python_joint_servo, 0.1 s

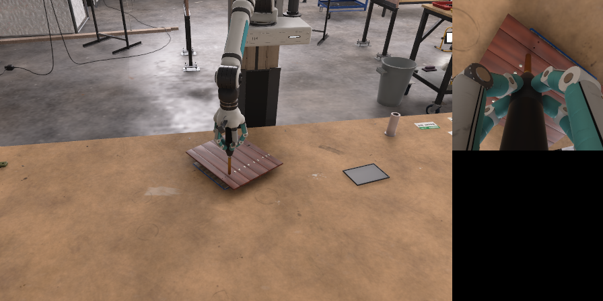R joints 21 65 62 0 54 145, 696 -242 176, -1 2 -100, -97 -23 1, 27, tips 0 -22 144, 20 -6 145, 11 17 144, -13 17 144, -22 -6 144. Torso joints 822. Base. Camera 1743 -397 864, -82 11 -56, 14 99 0
arm.servo_j([0.368, 1.139, 1.081, 0.007, 0.937, 2.534])
arm.gripper.move(0.027)
arm.move_thumb(0.000, -0.022, 0.144)
arm.move_index(0.020, -0.006, 0.145)
arm.move_middle(0.011, 0.017, 0.144)
arm.move_ring(-0.013, 0.017, 0.144)
arm.move_little(-0.022, -0.006, 0.144)
torso.move(0.822)
base.move(0.000, 0.000, 0.000)

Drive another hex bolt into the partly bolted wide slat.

arm.servo_j([0.368, 1.148, 1.079, 0.008, 0.933, 2.534])
arm.gripper.move(0.012)
arm.move_thumb(-0.003, -0.004, 0.134)
arm.move_index(0.000, 0.001, 0.132)
arm.move_middle(-0.006, -0.002, 0.128)
arm.move_ring(0.002, -0.011, 0.122)
arm.move_little(0.008, 0.008, 0.123)
